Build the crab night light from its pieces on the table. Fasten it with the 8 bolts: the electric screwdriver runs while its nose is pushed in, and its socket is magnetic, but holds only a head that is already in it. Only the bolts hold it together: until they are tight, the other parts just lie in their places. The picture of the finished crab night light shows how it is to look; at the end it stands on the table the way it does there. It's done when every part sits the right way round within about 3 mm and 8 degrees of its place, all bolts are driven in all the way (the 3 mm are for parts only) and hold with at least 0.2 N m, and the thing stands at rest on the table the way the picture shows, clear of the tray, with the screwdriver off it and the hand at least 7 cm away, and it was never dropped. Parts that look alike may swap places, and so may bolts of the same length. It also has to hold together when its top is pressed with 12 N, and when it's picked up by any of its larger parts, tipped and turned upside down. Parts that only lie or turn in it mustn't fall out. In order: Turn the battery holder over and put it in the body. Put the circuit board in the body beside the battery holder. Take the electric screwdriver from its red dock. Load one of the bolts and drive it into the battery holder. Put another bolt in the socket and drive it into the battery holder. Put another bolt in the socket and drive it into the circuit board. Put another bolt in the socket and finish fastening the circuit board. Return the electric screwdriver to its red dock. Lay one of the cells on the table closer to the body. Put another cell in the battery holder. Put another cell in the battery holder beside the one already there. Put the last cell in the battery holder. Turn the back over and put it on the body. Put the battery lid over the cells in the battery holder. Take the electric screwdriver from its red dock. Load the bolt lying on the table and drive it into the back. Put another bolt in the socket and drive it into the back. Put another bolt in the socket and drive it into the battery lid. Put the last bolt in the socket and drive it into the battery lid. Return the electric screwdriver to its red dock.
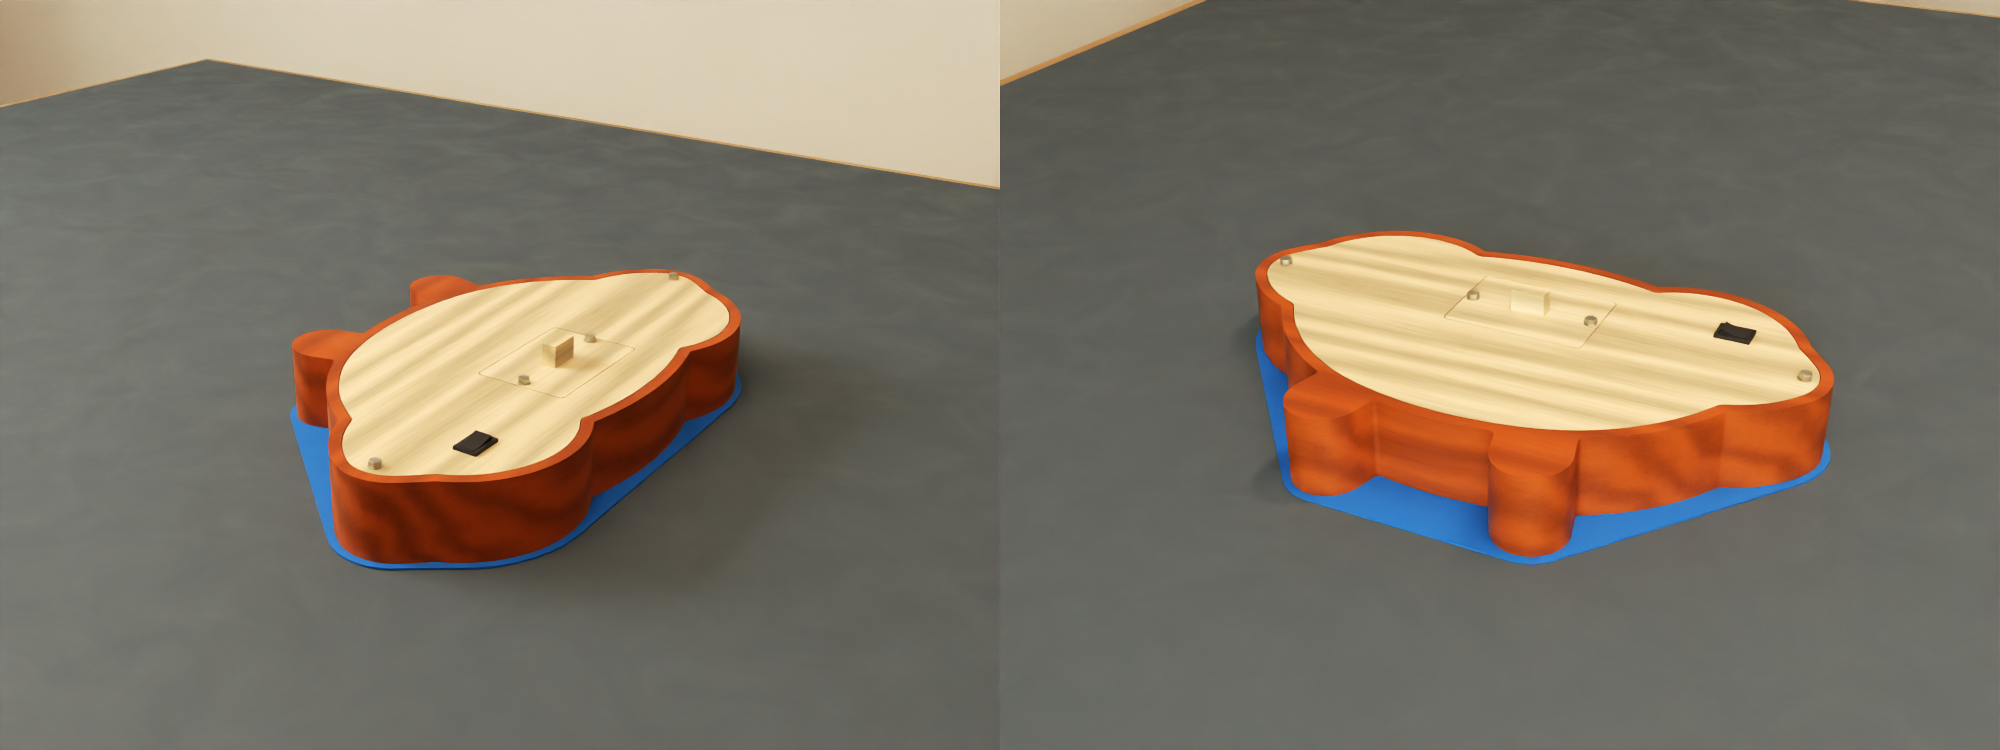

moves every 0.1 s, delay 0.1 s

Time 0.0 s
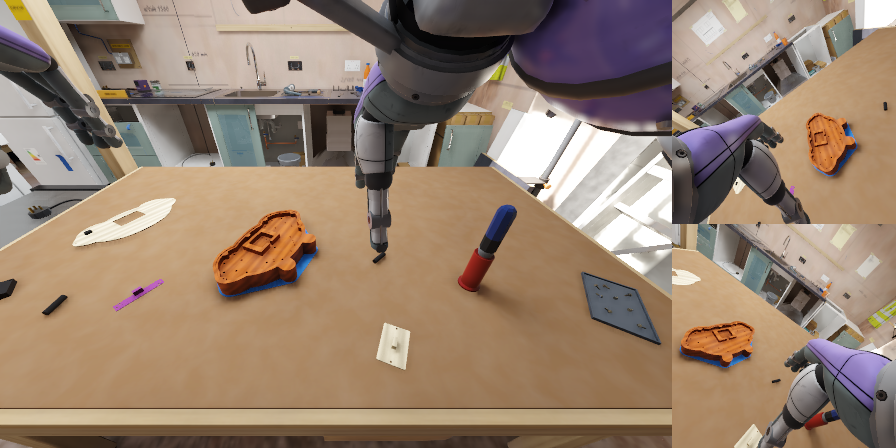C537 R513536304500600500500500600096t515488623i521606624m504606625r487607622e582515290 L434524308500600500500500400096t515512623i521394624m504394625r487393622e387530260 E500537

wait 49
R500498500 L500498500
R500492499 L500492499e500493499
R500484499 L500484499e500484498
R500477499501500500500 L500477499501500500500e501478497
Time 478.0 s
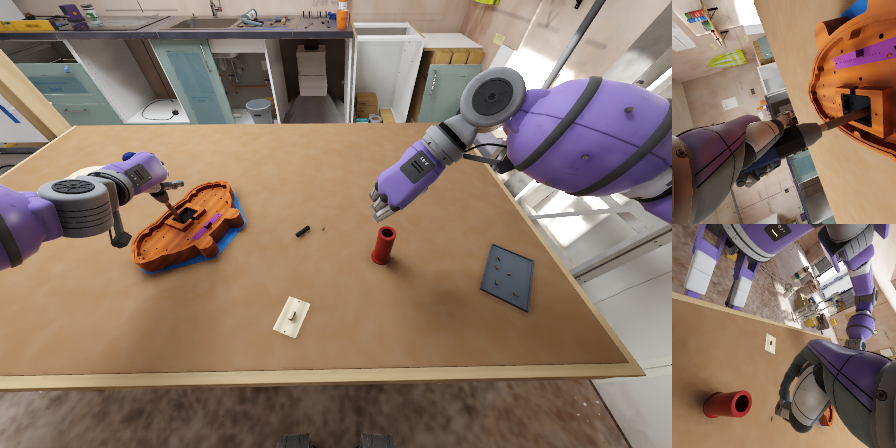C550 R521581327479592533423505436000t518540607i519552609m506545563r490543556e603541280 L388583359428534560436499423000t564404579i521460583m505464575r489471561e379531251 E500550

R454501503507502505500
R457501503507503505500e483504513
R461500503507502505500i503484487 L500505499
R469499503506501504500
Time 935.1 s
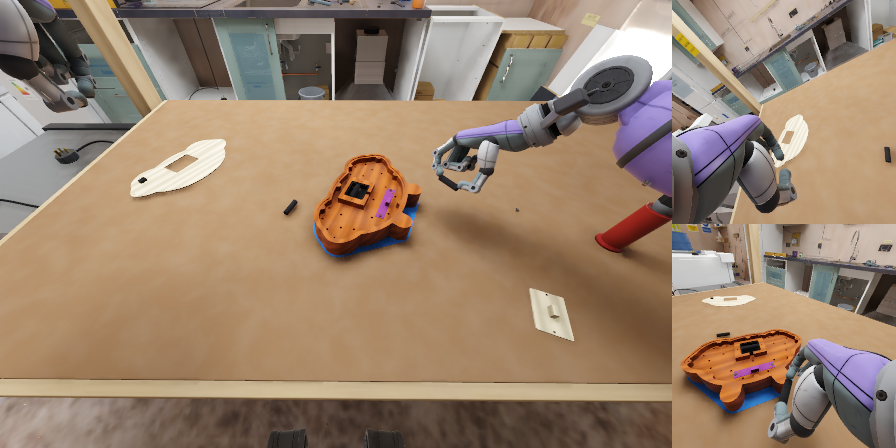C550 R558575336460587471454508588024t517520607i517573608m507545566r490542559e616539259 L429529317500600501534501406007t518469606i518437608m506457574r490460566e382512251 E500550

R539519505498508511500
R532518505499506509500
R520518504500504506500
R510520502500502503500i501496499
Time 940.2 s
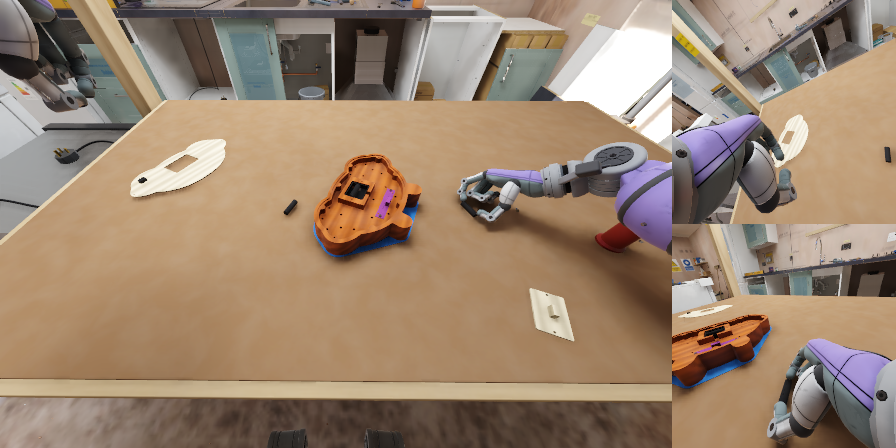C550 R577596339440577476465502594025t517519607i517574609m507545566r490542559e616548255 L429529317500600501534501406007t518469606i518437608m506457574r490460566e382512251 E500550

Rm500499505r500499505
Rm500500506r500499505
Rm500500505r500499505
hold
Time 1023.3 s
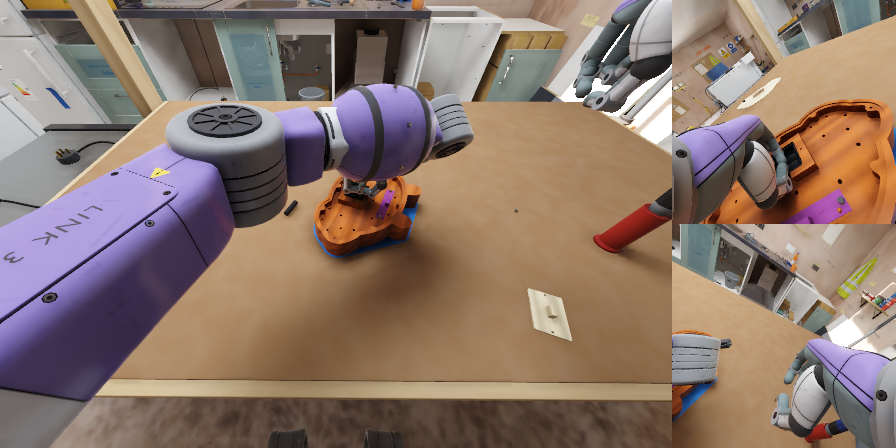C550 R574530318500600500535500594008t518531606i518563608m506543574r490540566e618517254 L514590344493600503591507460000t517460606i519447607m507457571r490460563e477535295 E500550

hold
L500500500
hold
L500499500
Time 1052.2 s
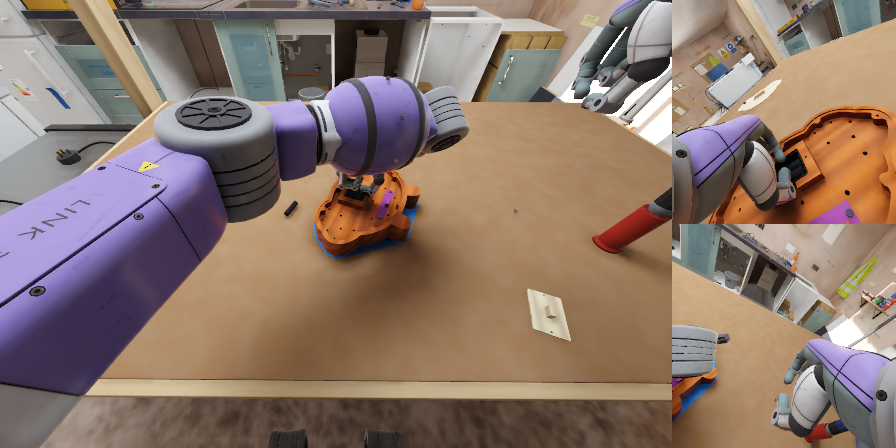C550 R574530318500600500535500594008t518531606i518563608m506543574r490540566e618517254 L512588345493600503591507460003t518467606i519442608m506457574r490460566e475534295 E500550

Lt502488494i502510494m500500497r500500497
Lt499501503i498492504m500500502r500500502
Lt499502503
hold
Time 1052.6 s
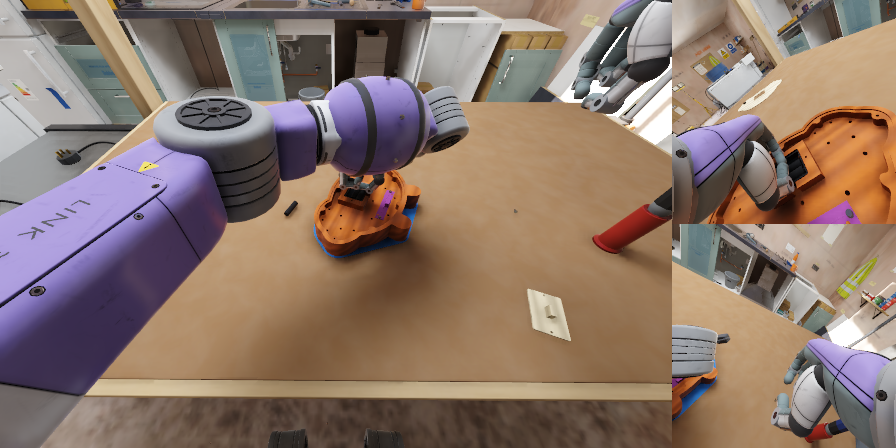C550 R574530318500600500535500594008t518531606i518563608m506543574r490540566e618517254 L512588345493600503591507460000t518461603i520450604m506457571r490459563e475534295 E500550

Lm500499502
hold
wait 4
Lt500495500i501505500
L500501500
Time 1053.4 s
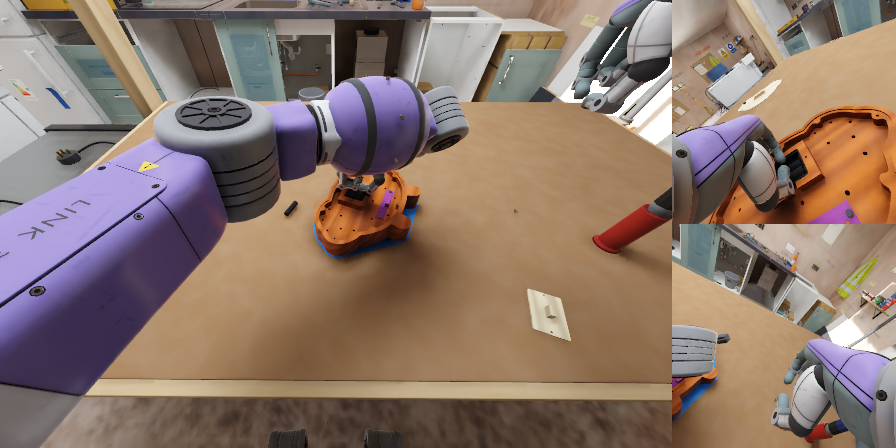C550 R574530318500600500535500594008t518531606i518563608m506543574r490540566e618517254 L512588345493600503591507460000t518464606i518442608m506456575r490459566e475534295 E500550

L500502500i501505500
L500503500t500497500i500504499
L500503500t500500499i500501499m500500499
L500502500t500500499i500501499m500500498r500500499
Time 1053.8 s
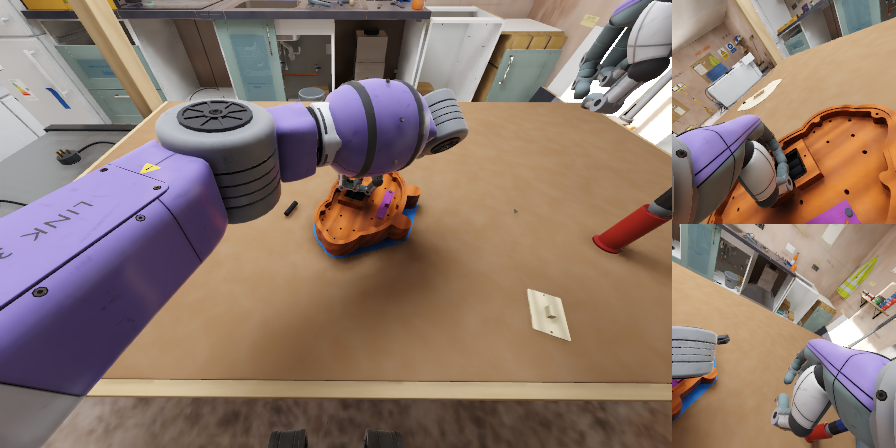C550 R574530318500600500535500594008t518531606i518563608m506543574r490540566e618517254 L512589345493600503591507460000t517459607i519447608m506456575r490459566e475534295 E500550

L500501500i500502499m500500498r500500498
Lt500499500m500500498
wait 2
L500501500
L499502500
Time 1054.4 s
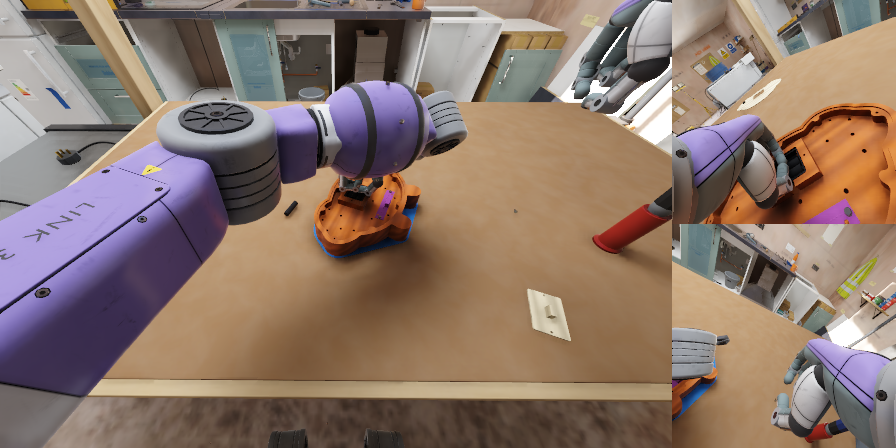C550 R574530318500600500535500594008t518531606i518563608m506543574r490540566e618517254 L512589345493600503591507460000t517460606i519448608m506456572r490459564e475534295 E500550

L499503500
L500504500
L500503500r500500499
hold
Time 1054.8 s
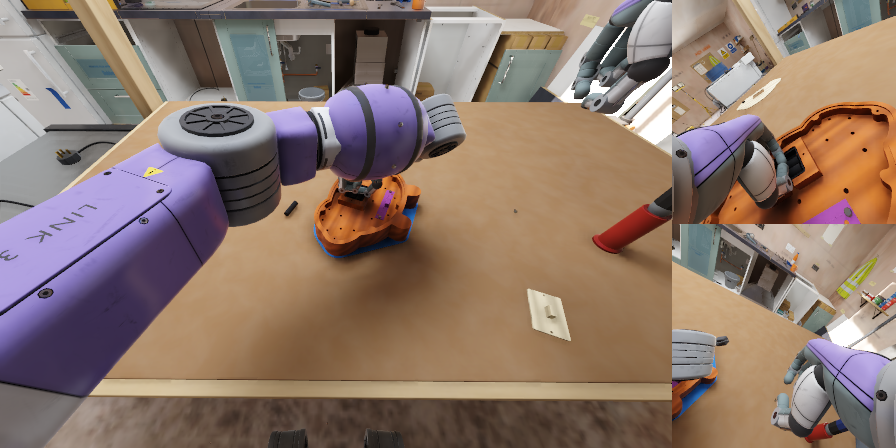C550 R574530318500600500535500594008t518531606i518563608m506543574r490540566e618517254 L512590345493600503591507460000t517460606i519448607m506456572r490459564e475535295 E500550

hold
hold
hold
hold
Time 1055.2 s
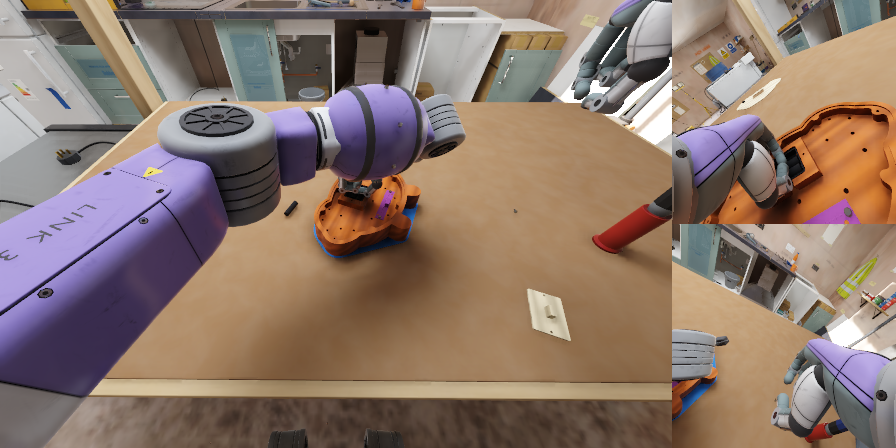C550 R574530318500600500535500594008t518531606i518563608m506543574r490540566e618517254 L512590346493600503591507460000t517460606i519448607m506456572r490459563e475535296 E500550

hold
hold
hold
hold
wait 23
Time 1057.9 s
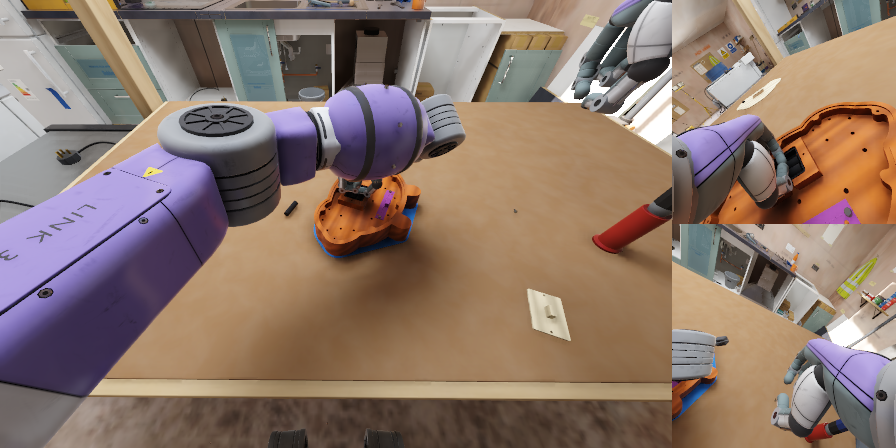C550 R574530318500600500535500594008t518531606i518563608m506543574r490540566e618517254 L512590346493600503591507460000t517460606i519448607m506456572r490459563e475535296 E500550

hold
hold
hold
hold
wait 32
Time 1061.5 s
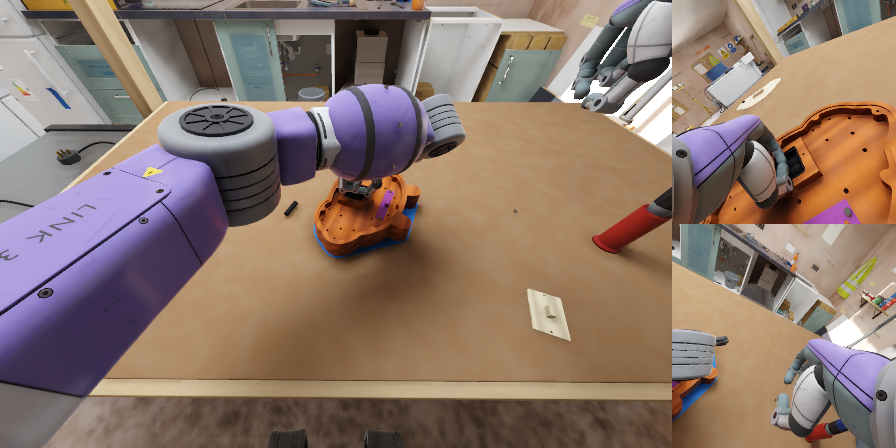C550 R574530318500600500535500594008t518531606i518563608m506543574r490540566e618517254 L512590346493600503591507460000t517460606i519448607m506456572r490459563e475535296 E500550

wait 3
L500503499500500501500
L500503499502500504500
L500503500503500506500
hold
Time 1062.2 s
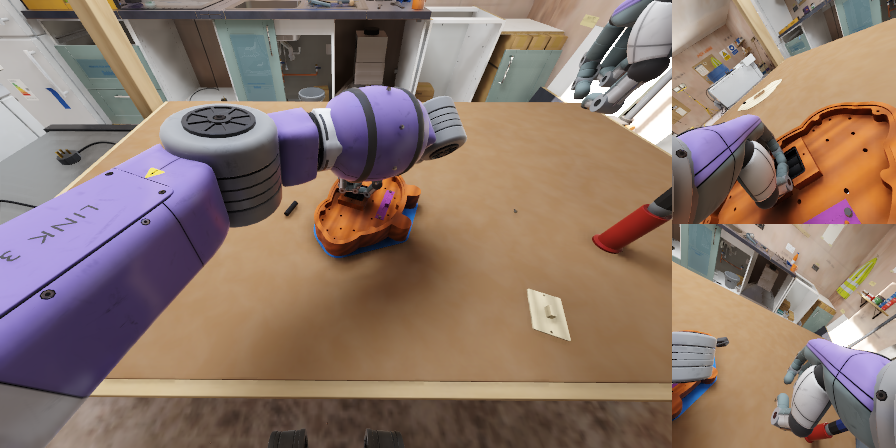C550 R574530318500600500535500594008t518531606i518563608m506543574r490540566e618517254 L512590346491599505591510460000t517460606i519448607m506456572r490459563e476535295 E500550

Li500501500
hold
hold
hold
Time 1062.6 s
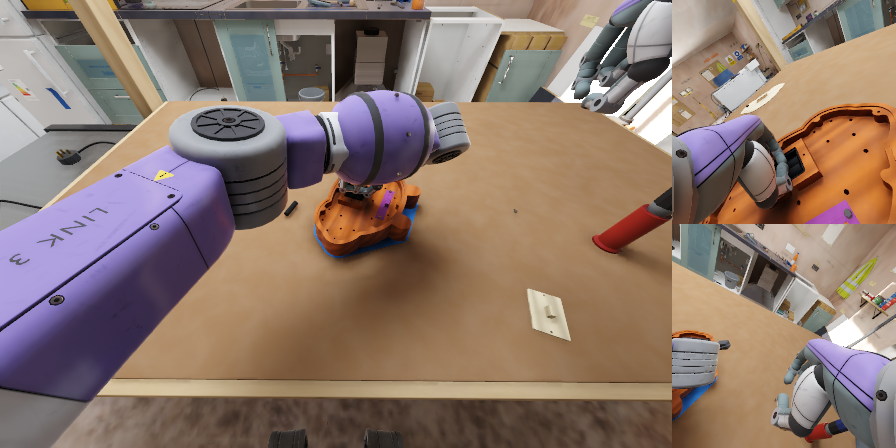C550 R574530318500600500535500594008t518531606i518563608m506543574r490540566e618517254 L512590346488599506591514460000t517459606i519448607m506456572r490459563e477535295 E500550

hold
hold
hold
hold
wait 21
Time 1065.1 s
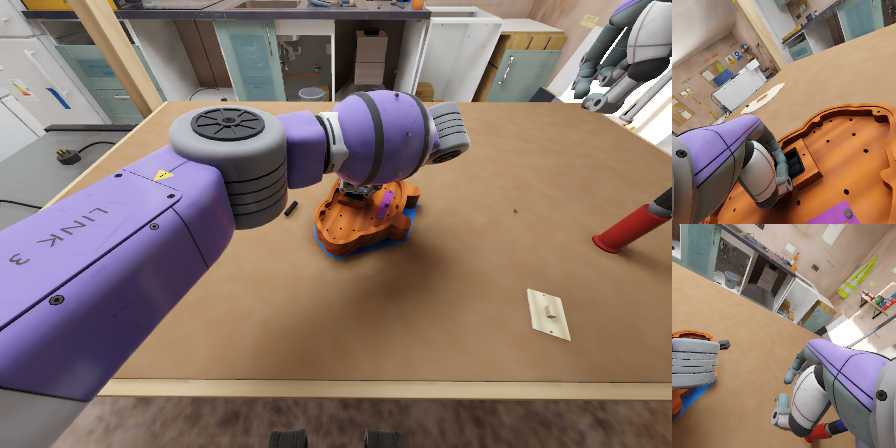C550 R574530318500600500535500594008t518531606i518563608m506543574r490540566e618517254 L512590346488599506591514460000t517459606i519448607m506456572r490459563e477535295 E500550

hold
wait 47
L501502500
L500501500
L500500499499501500500
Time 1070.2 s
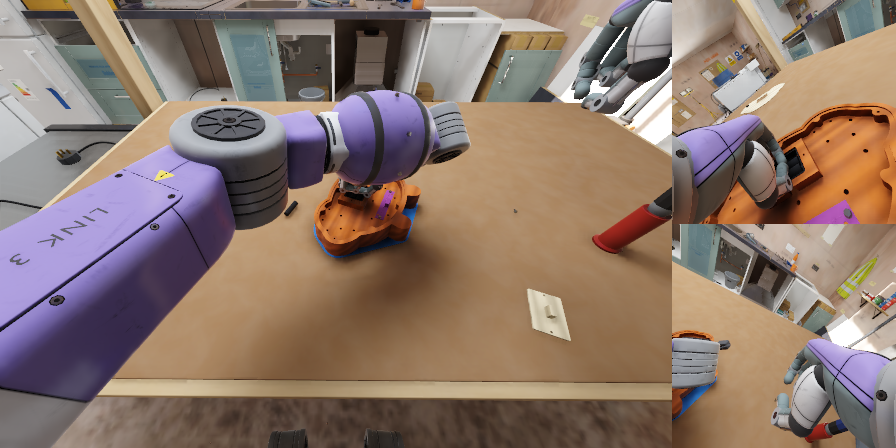C550 R574530318500600500535500594008t518531606i518563608m506543574r490540566e618517254 L512590346488599506591514460000t517459606i519448608m506456572r490459563e477535295 E500550

L500499499
L501498500499500499500
L501499500
L502500500500500498500
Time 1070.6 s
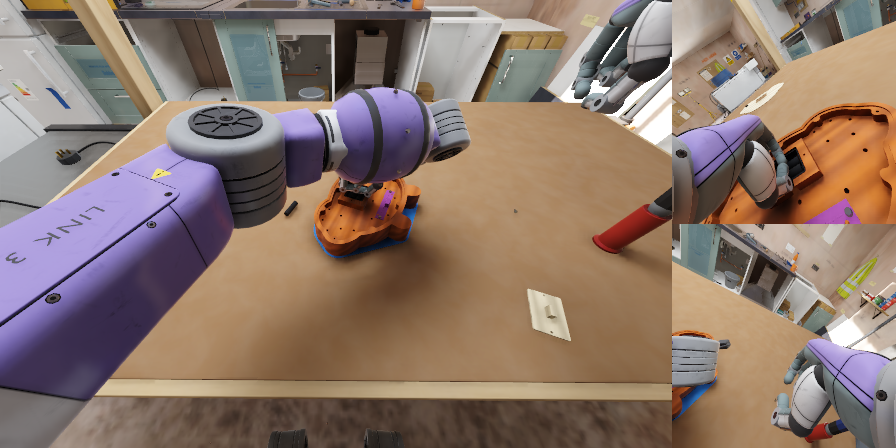C550 R574530318500600500535500594008t518531606i518563608m506543574r490540566e618517254 L512589345489599505591512460000t517460606i519448608m506456572r490459563e477535295 E500550

L502500500499500498500
L501500500
L501501500
L501503500
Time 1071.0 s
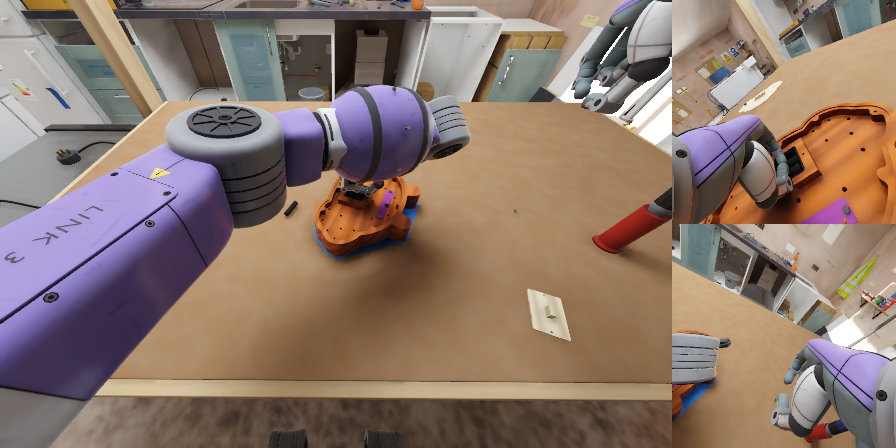C550 R574530318500600500535500594008t518531606i518563608m506543574r490540566e618517254 L513590345491599504591510460000t517460606i519448608m506456572r490459563e476535295 E500550

L500503501
L500503501
Le500498500
hold
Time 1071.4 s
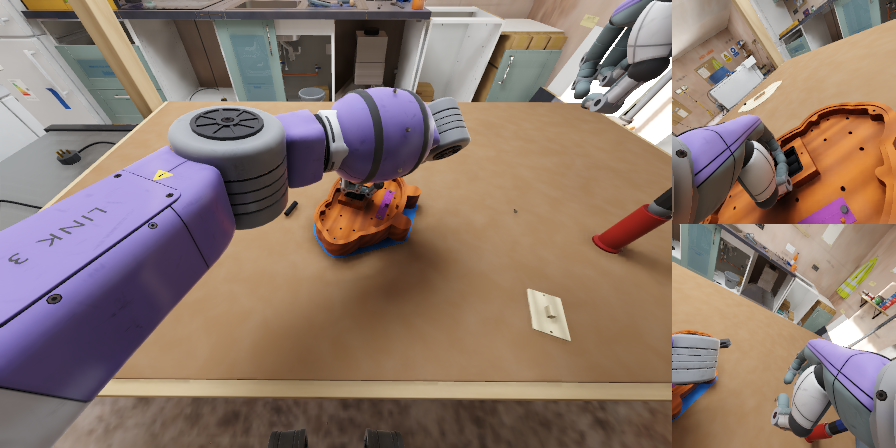C550 R574530318500600500535500594008t518531606i518563608m506543574r490540566e618517254 L513590346491599504591510460000t517459606i519448608m506456572r490459563e477535295 E500550

hold
hold
hold
hold
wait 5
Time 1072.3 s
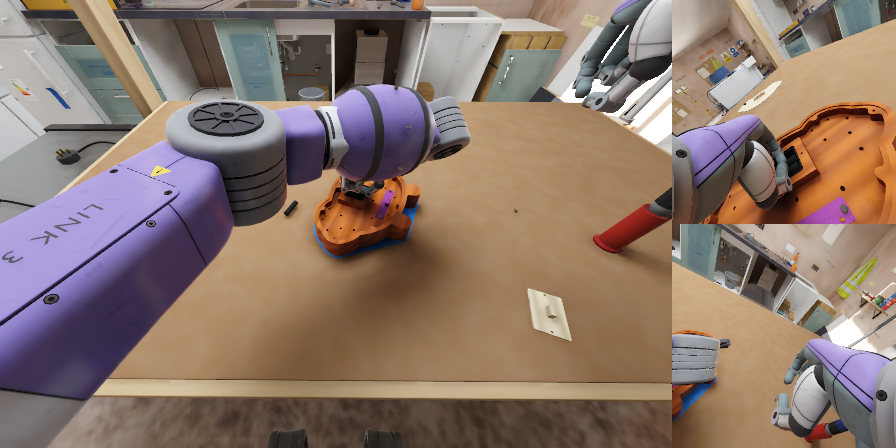C550 R574530318500600500535500594008t518531606i518563608m506543574r490540566e618517254 L513590346491599504591510460000t517459606i519448608m506456572r490459563e477534295 E500550

hold
hold
hold
hold
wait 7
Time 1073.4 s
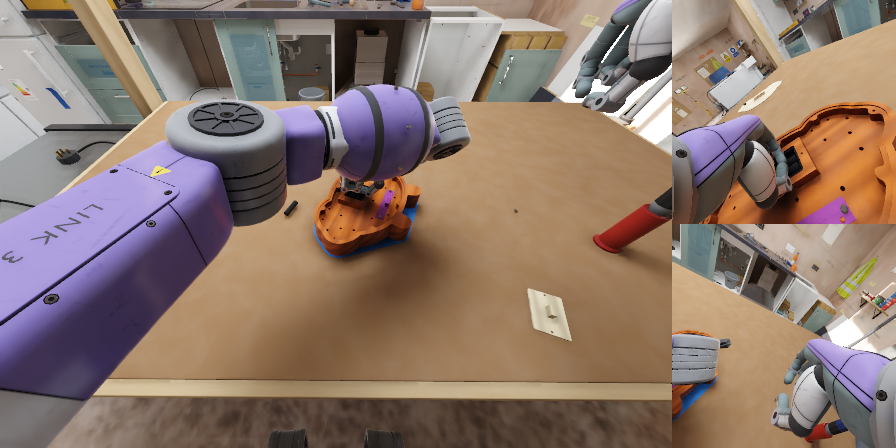C550 R574530318500600500535500594008t518531606i518563608m506543574r490540566e618517254 L513590346491599504591510460000t517459606i519448608m506456572r490459563e477534295 E500550

hold
hold
hold
hold
hold
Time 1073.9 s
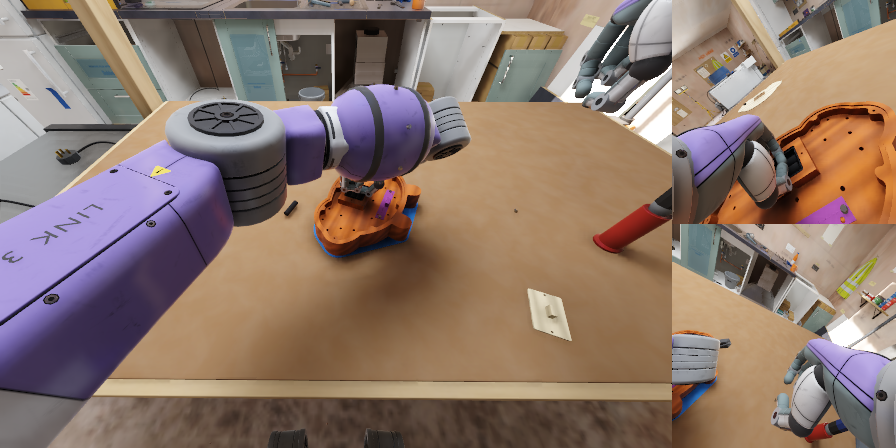C550 R574530318500600500535500594008t518531606i518563608m506543574r490540566e618517254 L513590346491599504591510460000t517459606i519448608m506456572r490459563e477534295 E500550

hold
hold
hold
hold
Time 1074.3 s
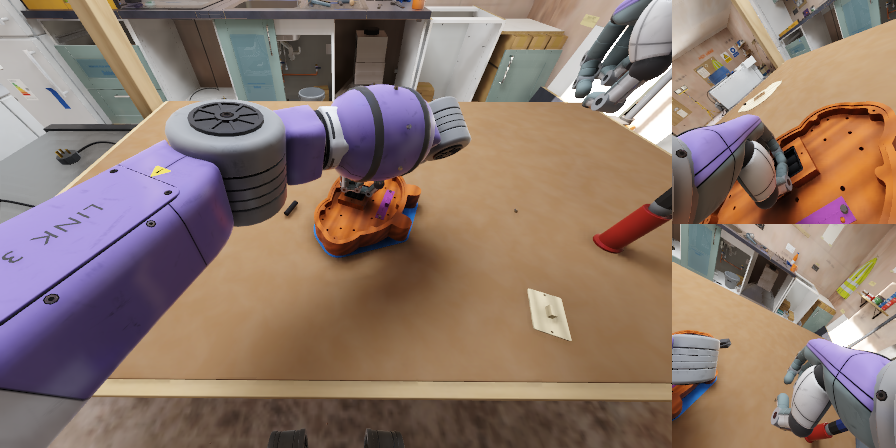C550 R574530318500600500535500594008t518531606i518563608m506543574r490540566e618517254 L513590346491599504591510460000t517459606i519448608m506456572r490459563e477534295 E500550

hold
hold
hold
hold
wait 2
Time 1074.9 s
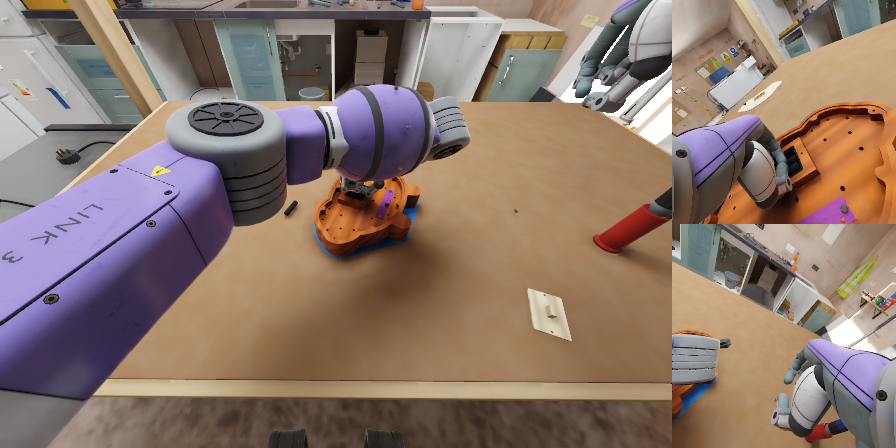C550 R574530318500600500535500594008t518531606i518563608m506543574r490540566e618517254 L513590346491599504591510460000t517459606i519448608m506456572r490459563e477534295 E500550

hold
hold
hold
hold
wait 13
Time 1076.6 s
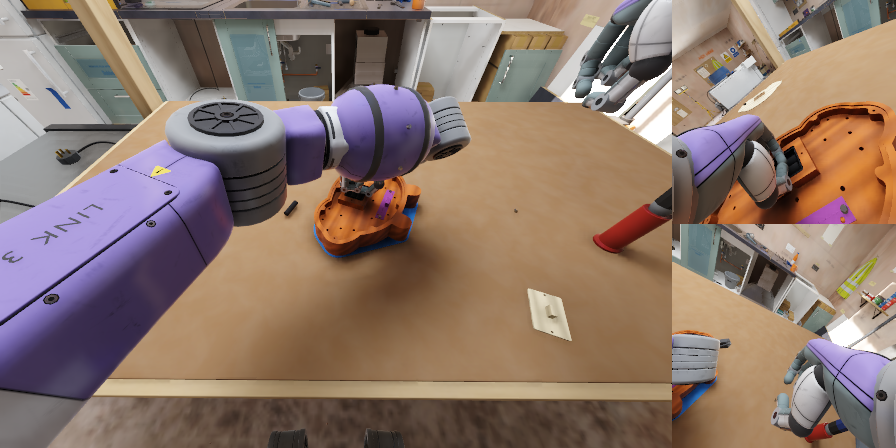C550 R574530318500600500535500594008t518531606i518563608m506543574r490540566e618517254 L513590346491599504591510460000t517459606i519448608m506456572r490459563e477534295 E500550

hold
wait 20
L500502500
L500500500
L500499500
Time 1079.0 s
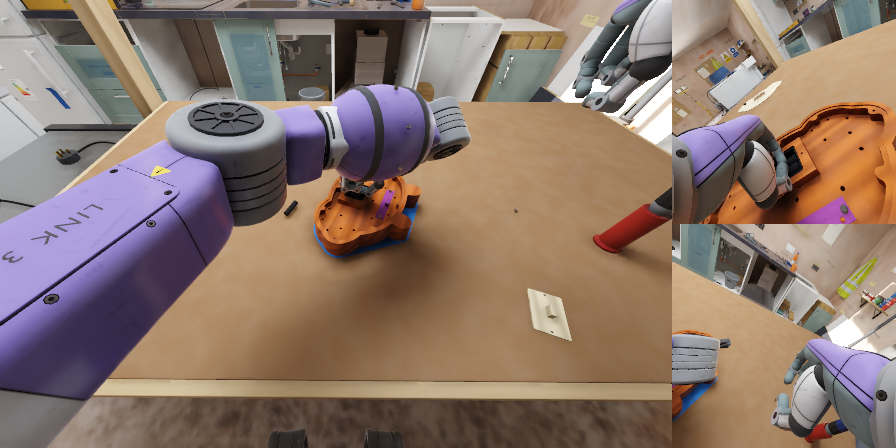C550 R574530318500600500535500594008t518531606i518563608m506543574r490540566e618517254 L513590346491599504591510460000t517459606i519448608m506456572r490459563e477534295 E500550

L499498499
hold
L498499500500500499500
L499501501
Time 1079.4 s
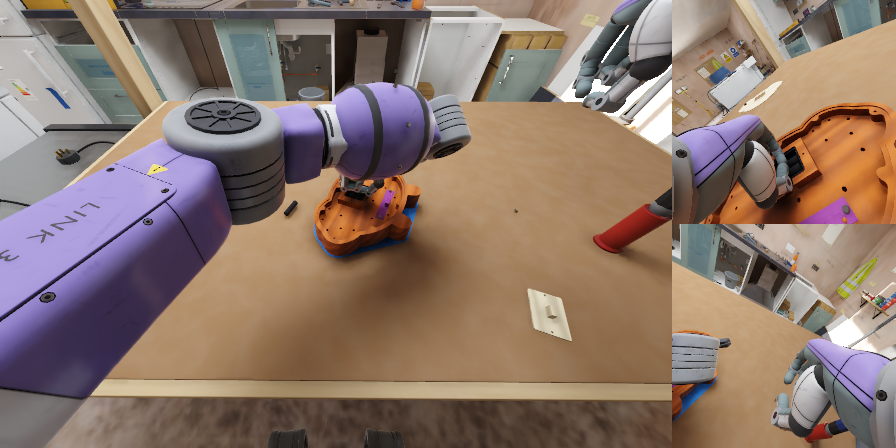C550 R574530318500600500535500594008t518531606i518563608m506543574r490540566e618517254 L513589345491599504591510460000t517460606i519448608m506456572r490459563e476534295 E500550

L499502501
L500503500
hold
L500502500
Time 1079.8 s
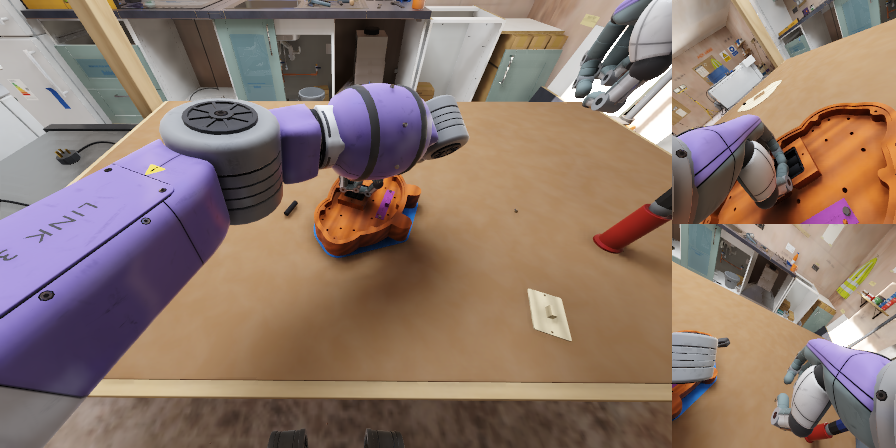C550 R574530318500600500535500594008t518531606i518563608m506543574r490540566e618517254 L513590346491600504591509460000t517460606i519448608m506456572r490459563e476534295 E500550

L500503500
hold
L501503499
L502503499
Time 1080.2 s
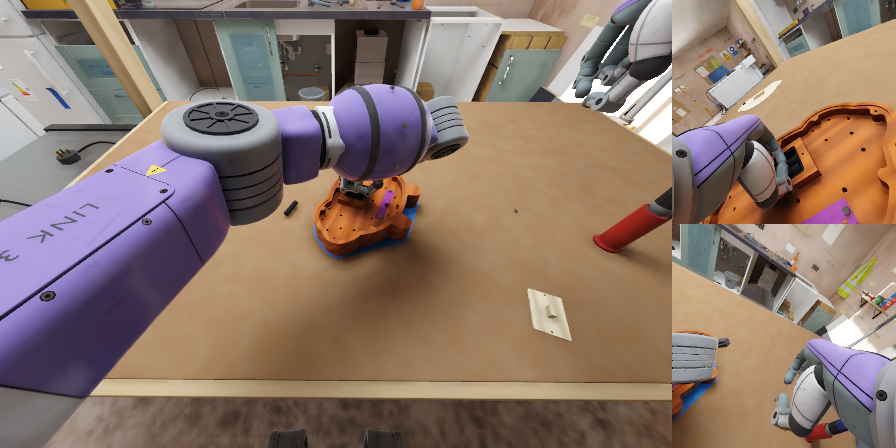C550 R574530318500600500535500594008t518531606i518563608m506543574r490540566e618517254 L513590346491600504591509460000t517459606i519448608m506456572r490459563e476534295 E500550

hold
L502503499
L502503499
L502503499
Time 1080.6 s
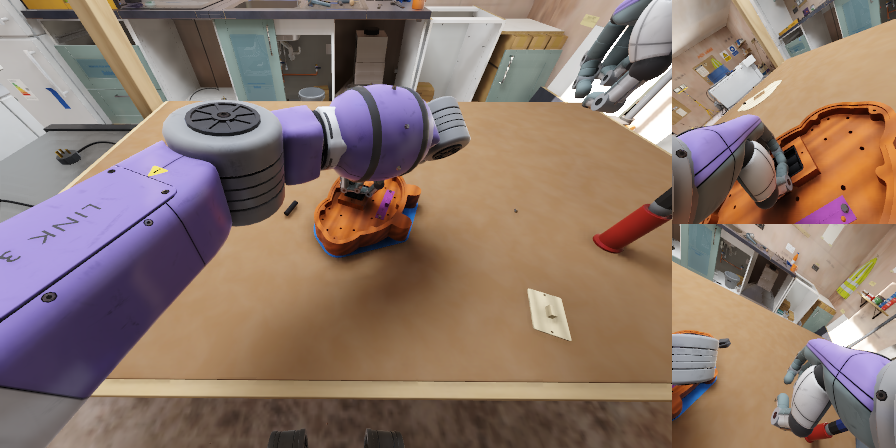C550 R574530318500600500535500594008t518531606i518563608m506543574r490540566e618517254 L513590345492600504591509460000t517459606i519448607m506456572r490459563e476534295 E500550

L502502499
L503502499
L502502499
L501502499
